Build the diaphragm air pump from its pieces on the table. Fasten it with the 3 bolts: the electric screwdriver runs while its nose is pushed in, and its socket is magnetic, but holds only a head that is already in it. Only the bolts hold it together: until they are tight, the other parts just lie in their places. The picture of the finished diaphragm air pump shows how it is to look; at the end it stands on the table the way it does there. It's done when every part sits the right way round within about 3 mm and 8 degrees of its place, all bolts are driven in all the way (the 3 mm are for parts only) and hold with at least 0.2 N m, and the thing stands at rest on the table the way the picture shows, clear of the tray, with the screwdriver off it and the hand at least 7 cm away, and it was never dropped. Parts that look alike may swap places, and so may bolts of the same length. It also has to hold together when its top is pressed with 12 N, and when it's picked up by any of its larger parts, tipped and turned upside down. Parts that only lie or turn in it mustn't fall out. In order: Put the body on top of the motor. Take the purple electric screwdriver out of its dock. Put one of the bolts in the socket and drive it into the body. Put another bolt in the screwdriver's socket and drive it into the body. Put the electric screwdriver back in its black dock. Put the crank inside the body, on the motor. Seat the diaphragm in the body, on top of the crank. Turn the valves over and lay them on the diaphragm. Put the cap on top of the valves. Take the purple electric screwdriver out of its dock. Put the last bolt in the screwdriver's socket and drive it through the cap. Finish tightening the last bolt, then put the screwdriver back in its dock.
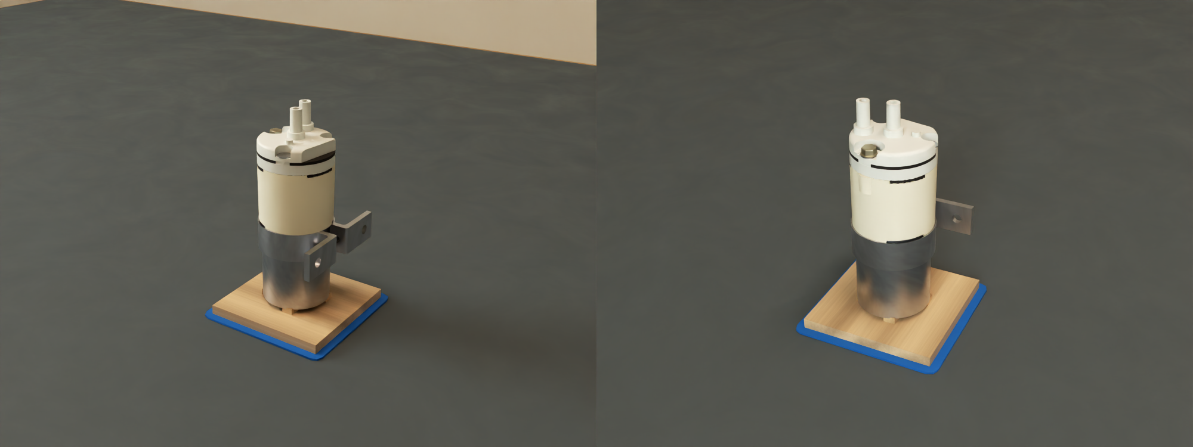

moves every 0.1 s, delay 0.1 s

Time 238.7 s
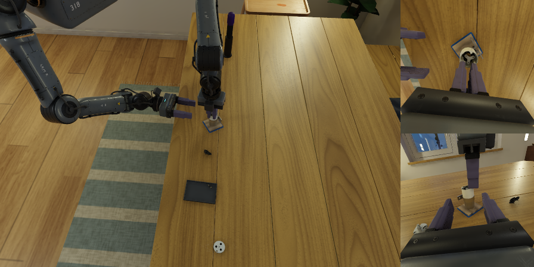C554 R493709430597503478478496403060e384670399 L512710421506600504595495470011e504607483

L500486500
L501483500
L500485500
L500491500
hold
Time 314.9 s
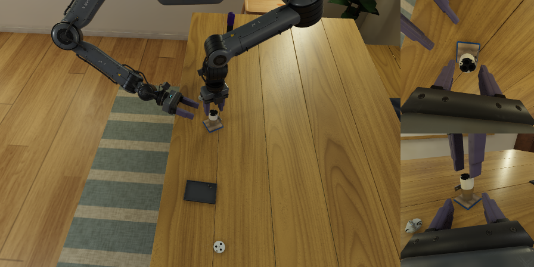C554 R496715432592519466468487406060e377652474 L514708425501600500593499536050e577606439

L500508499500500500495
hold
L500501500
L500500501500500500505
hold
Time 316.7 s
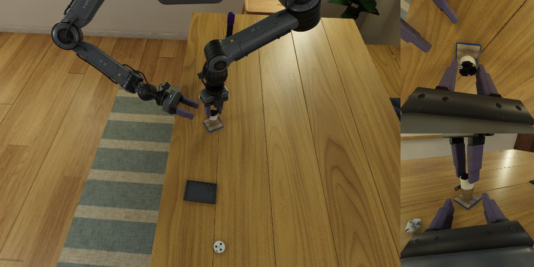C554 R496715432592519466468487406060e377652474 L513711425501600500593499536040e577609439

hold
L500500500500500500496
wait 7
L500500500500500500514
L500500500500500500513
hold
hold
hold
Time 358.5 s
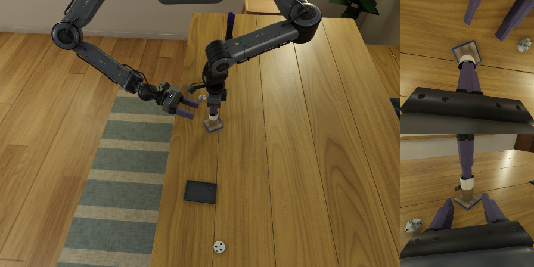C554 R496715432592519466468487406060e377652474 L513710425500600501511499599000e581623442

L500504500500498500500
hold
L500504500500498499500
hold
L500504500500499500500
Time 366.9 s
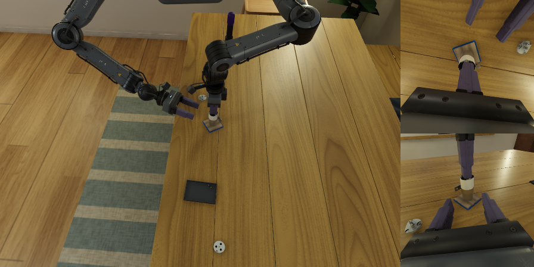C554 R496715432592519466468487406060e377651474 L513710425500600501507499600000e581624443

L500505500
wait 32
L500504500
L500502500
L500499500500498500500
L500496500500496500500
L500495500500492500500
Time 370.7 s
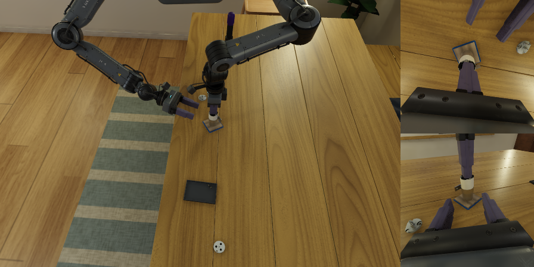C554 R496715432592519466468487406060e377652474 L513709425500600501506499600000e581624443

L500496500500487500500
L501498500500483500500
L501498500500482500500
L501498500500482500500
L501498500500482500500
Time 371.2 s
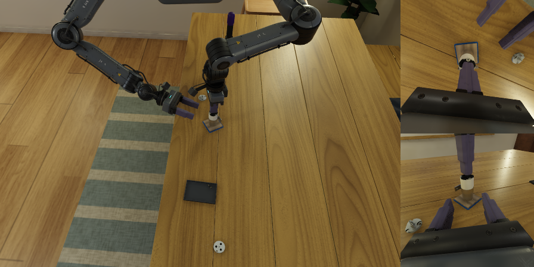C554 R496715432592519466468487406060e377651474 L514707425500600501480499598000e582624443

L500499500501482500500
L500499500501483500500
L500498500500483499500
L501498500500482499500
L501498500500482500500
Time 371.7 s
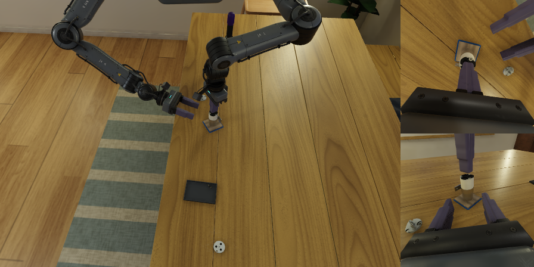C554 R496715432592519466468487406060e377651474 L514706425500600501449499586000e582624443

L501498500500482500500
L500498500500483500500
L500498500500483500500
L501498500500482500500
L501498500500482500500
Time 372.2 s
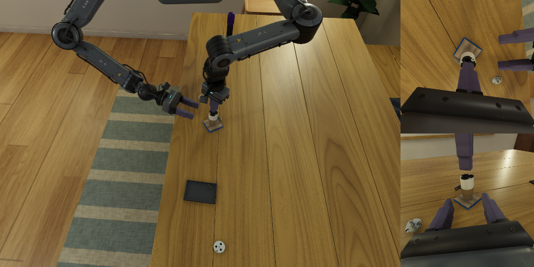C554 R496715432592519466468487406060e377651474 L514705425500600501423499563000e582623443

L500498500500482500500
L500498500500483500500
L500498500500483500500
L501498500500482500500
L501498499500485500500
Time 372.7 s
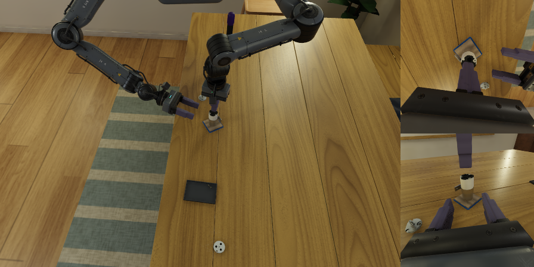C554 R496715432592519466468487406060e377651474 L514704425499600501406499533000e583622443

L500499499500489500500
L500499500500494500500
L500500501500498500500
L500500500
hold
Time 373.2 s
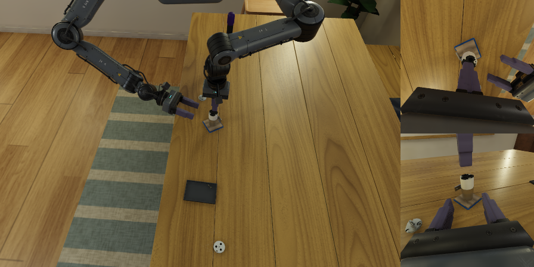C554 R496715432592519466468487406060e377651474 L515703425499600501401499516000e583622443

Le499494498
hold
hold
hold
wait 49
L500502500
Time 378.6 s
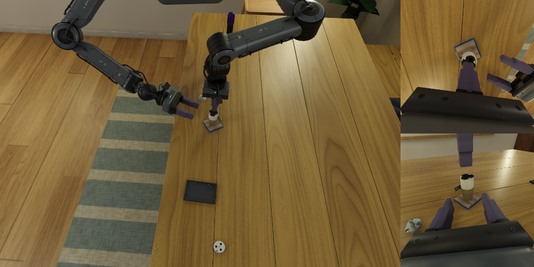C554 R496715432592519466468487406060e377652474 L515703425499600501401499516000e583620442

L498507500
L496511499
L495512499
L496510499
hold
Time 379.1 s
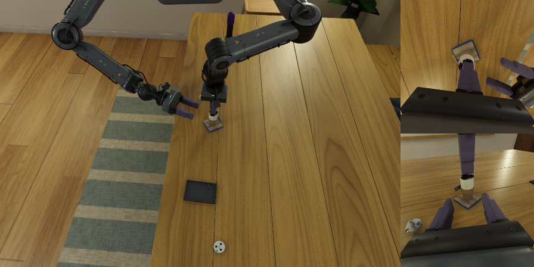C554 R496715432592520466468487406060e377652474 L513708425499600501401499516000e581622442

L500501500
hold
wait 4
L500501500
hold
L500501500
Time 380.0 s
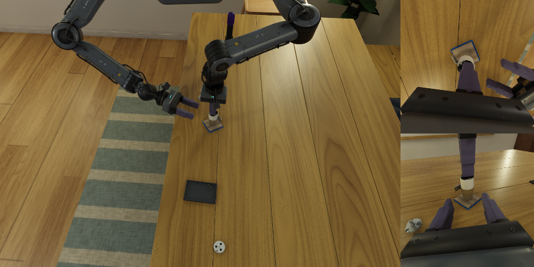C554 R496715432592519466468487406060e377652474 L513709425499600501401499516000e581623442

L500501500
L500502500
hold
L500501500
hold
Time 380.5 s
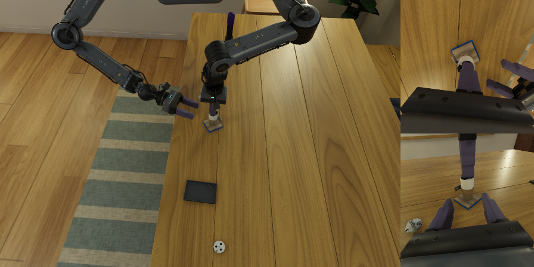C554 R496715432592519466468487406060e377652474 L513710425499600501401499516000e581623442

L500502500
hold
L500503500
hold
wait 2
Le499513504
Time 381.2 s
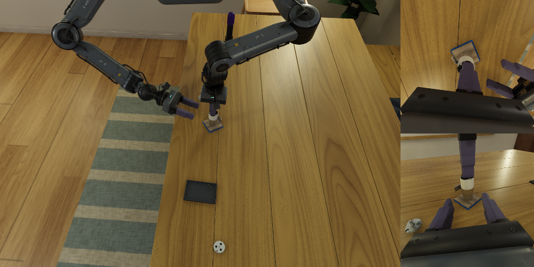C554 R496715432592519466468487406060e377652474 L513710425499600501401499516000e581623442

hold
hold
hold
L501502500
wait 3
L502502499
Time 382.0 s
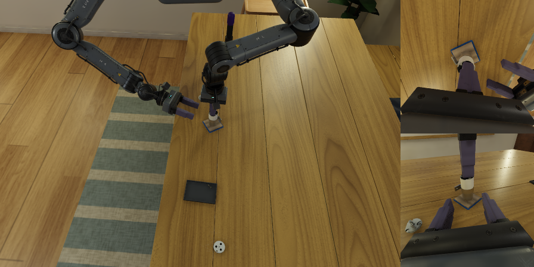C554 R496715432592520466468487406060e377651474 L513710425499600501401498516000e581626444

hold
hold
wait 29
L502503499
hold
L501503500
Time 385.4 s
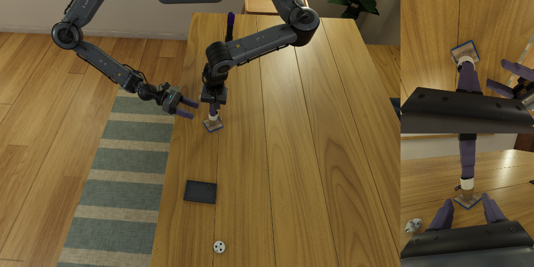C554 R496715432592520466468487406060e377651474 L513710425498600501401498516000e581626444

hold
L501504500
hold
hold
L500505500
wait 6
L500504500
L500503500
L500502500
L500500500
L500496500
L500492500
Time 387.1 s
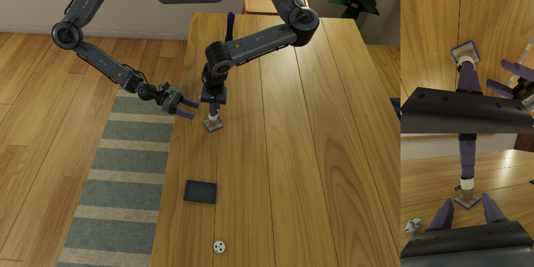C554 R496715432592519466468487406060e377651474 L513710425499600501401499516000e581626443

L500488500
L500486500
L500488500
L501492500
L500496500
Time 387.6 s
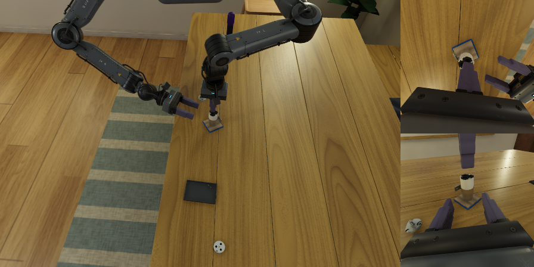C554 R496715432592519466468487406060e377651474 L513703425499600501401499516000e581622442

L500498500
hold
hold
Le498494498
hold
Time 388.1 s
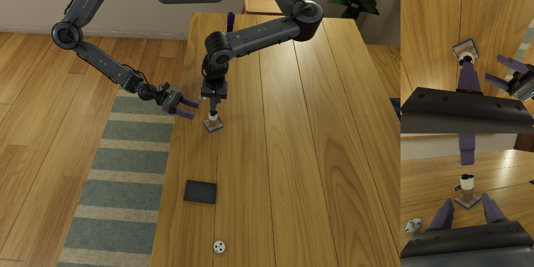C554 R496715432592519466468487406060e377651474 L513702425499600501401499516000e581620442

hold
hold
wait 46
L500502500500497500500
L501505500500491499500
L501508501500487499500
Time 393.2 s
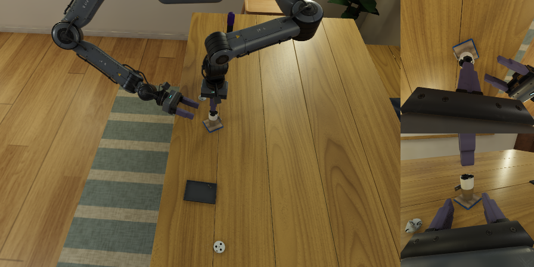C554 R496715432592519466468487406060e377651474 L513703425499600501401499512000e581620442

L501510501500486500500
L501510501500485500500
L501509500499485500500
L501508501499487500500
L501505501500493500500
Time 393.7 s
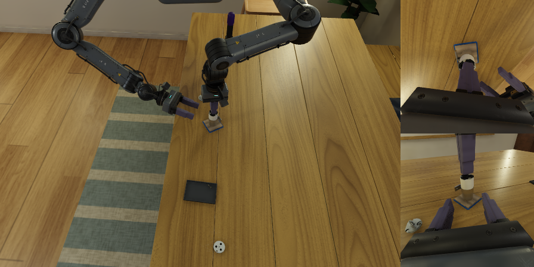C554 R496715432592520466468487406060e377651474 L514708425500600500401500484000e581624443

hold
hold
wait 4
L500501500
L500502500
hold
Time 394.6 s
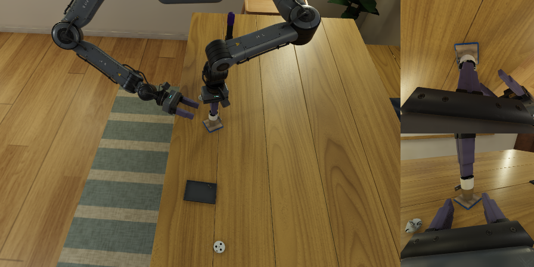C554 R496715432592519466468487406060e377651474 L514709425500600500402500481000e581625443

L500501500
L501501500
L501501500
L500501500
L500502500
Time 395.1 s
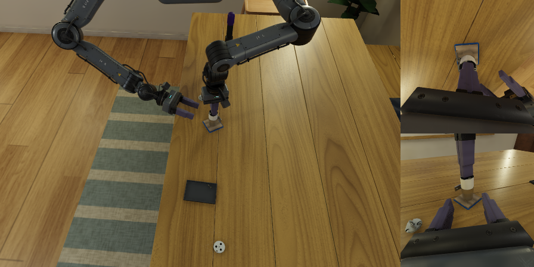C554 R496715432592519466468487406060e377651474 L514710425500600500402500481000e581625443

hold
hold
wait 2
Le500505501
hold
L501502500
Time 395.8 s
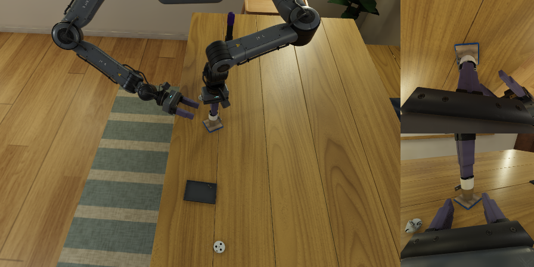C554 R496715432592519466468487406060e377651474 L514710425500600500402500481000e581626443

hold
hold
L502502501
hold
L503502501
hold
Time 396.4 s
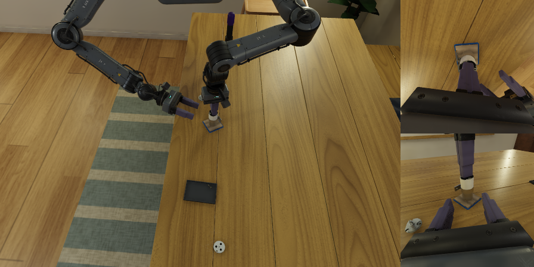C554 R496715432592520466468487406060e377652474 L514710425499600500402499481000e582626444

hold
L503502501
L504502501
hold
hold
L503503501
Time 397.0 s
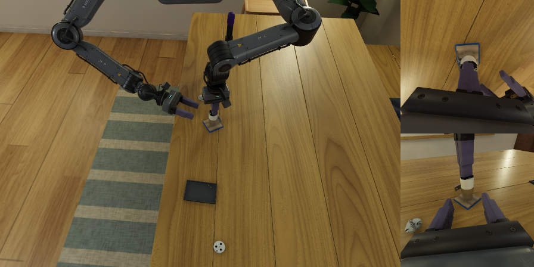C554 R496715432592520466468487406060e377652474 L514710425499600500402499481000e583626444

hold
L504502501
hold
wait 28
L502501501500500499540
L502499501500500499540
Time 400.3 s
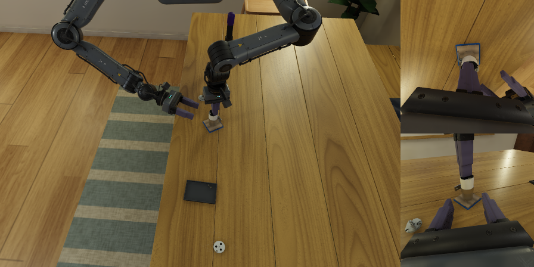C554 R496715432592520466468487406060e377652474 L515710425499600500402499481000e583626444

L502497501501501499540
L500496500500504500540
L498497499500509500540
L499498500500512499538
L498498500500514499500
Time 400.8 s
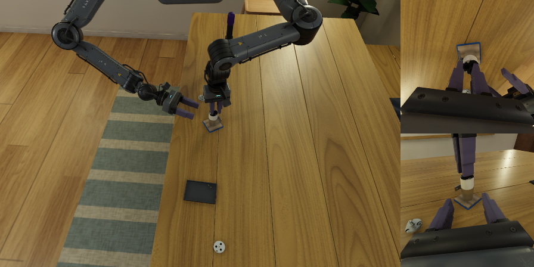C554 R496715432592519466468487406060e377651474 L515708425500600500401500488026e583625444

L498498499500516500500
L499499499500516500500
L499499500500515500500
L498499500500515500500
L499499500500514500500
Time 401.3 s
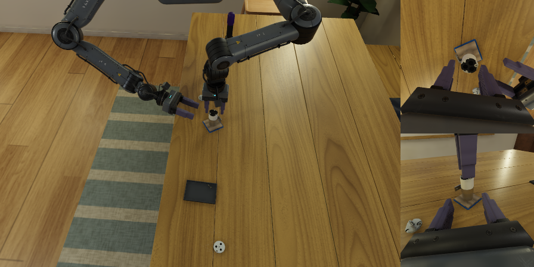C554 R496715432592519466468487406060e377651474 L514708425500600500401500517050e582624443

L500499500500510500500
L500499500500506500500
hold
hold
hold
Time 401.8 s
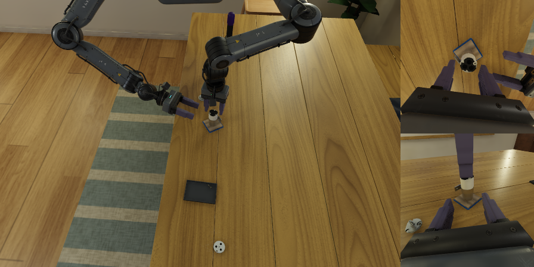C554 R496715432592519466468487406060e377652474 L514707425500600500406500533050e582623443

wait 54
L499502500500500500496
L498506500
L498509500501500500500
L499509500501500501506
L499506500500500501514
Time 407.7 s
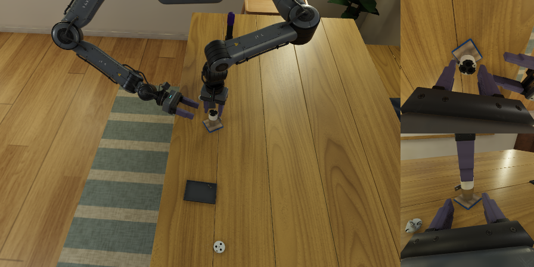C554 R496715432592520466468487406060e377652474 L513710425500600501405500533046e581624443

hold
hold
hold
L501500500500500500486
hold
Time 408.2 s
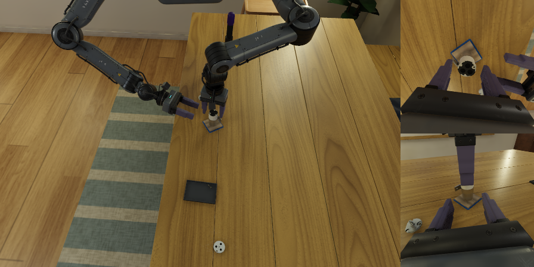C554 R496715432592519466468487406060e377652474 L513711425500600501405499533060e581625443

hold
hold
hold
hold
L500500500500500500495
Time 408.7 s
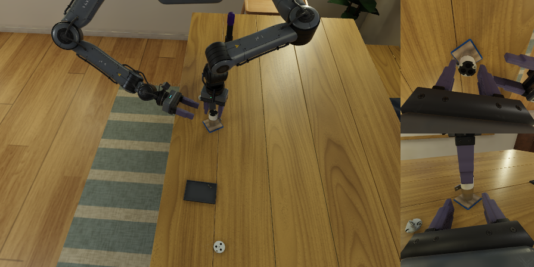C554 R496715432592519466468487406060e377652474 L513711425500600501405499533046e581625443

hold
L500500500500500500495
hold
L500500499500500500495
hold
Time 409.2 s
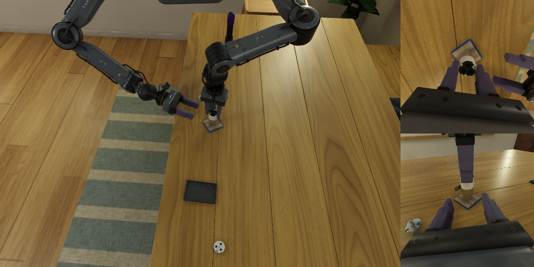C554 R496715432592519466468487406060e377652474 L513711425500600501405499533036e581625443

L500500499500500500495
hold
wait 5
L500500500499500500514
hold
hold
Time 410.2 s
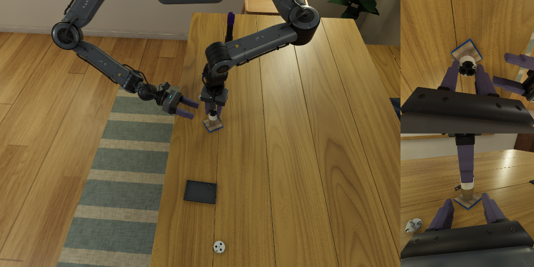C554 R496715432592519466468487406060e377652474 L513711425499600500405499533036e581625443

hold
hold
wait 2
L500497500
L500494500
L500492499500497500500
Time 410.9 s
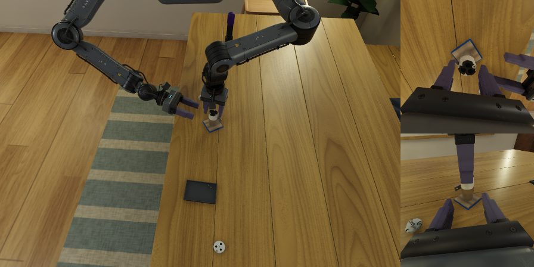C554 R496715432592519466468487406060e377652474 L513710425500600500405500533050e581625443

L500492500500493500500
L500494500500489500500
L500497500500485500500
L500499500501483500500
L500500500500483500500
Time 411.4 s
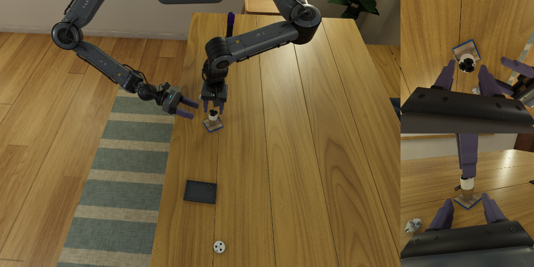C554 R496715432592519466468487406060e377652474 L513707425500600500401500514050e581624443

L500499500500483499500
L500499500500483499500
L499498499500483500500
L500499500500483500500
L500499500500483500500
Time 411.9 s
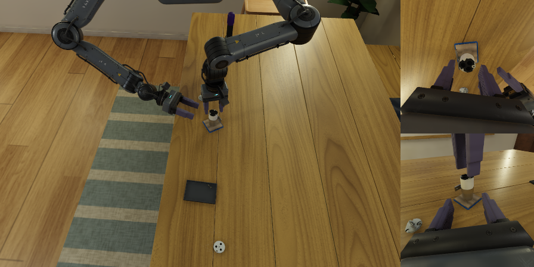C554 R496715432592519466468487406060e377652474 L513706425500600500402500480050e581624443

L500499501500483500500
L500499500500483500500
L500499500499484500500
L500499500499484500500
L500499500500484500500
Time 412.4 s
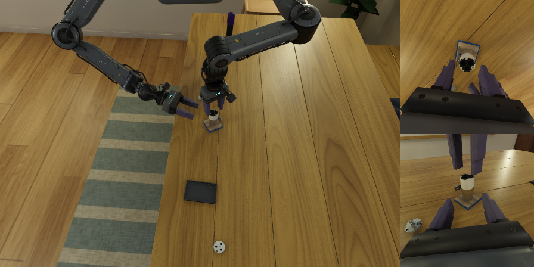C554 R496715432592519466468487406060e377652474 L513706425500600499413500450050e581623443

L500499500500486500500
L500499500500490500500
hold
L500500500500499500500
hold
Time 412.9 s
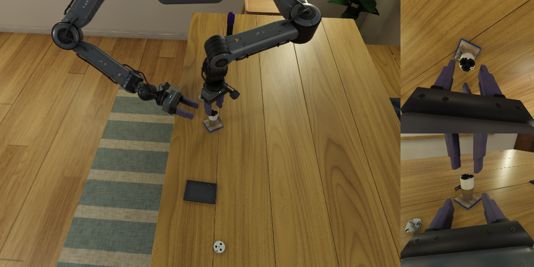C554 R496715432592519466468487406060e377652474 L514705425500600500424500435050e581623442

hold
Le500495499
hold
hold
hold
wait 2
